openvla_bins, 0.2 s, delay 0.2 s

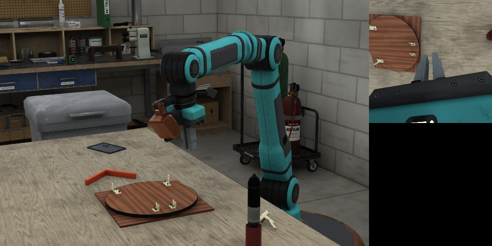R 15 61 1501, 12 91 39, 64 23 -73, 10. Camera 644, -2 -97 -23

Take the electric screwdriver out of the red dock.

150 134 98 123 144 138 107
